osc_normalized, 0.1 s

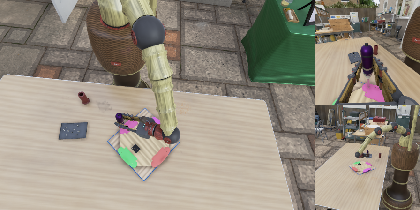R 566 94 165, -29 -89 -36, -95 31 0, 34. Base. Camera 858 241 959, -45 4 -89, -7 99 8

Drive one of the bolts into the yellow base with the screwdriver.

[0.005, -0.003, -0.009, 0.000, 0.000, 0.000, 0.69, 0.000, 0.000, 0.000]
